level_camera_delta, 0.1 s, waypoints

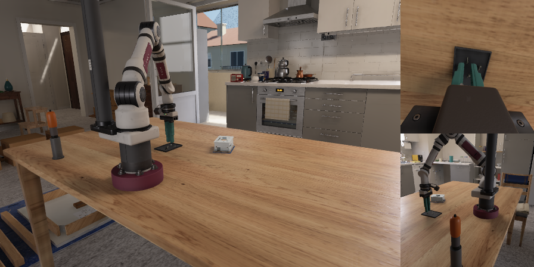R -154 339 1219, 0 100 0, 82 0 -57, 12. Camera 372, -1 25 97, 100 3 0

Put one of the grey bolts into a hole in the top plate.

R498516498
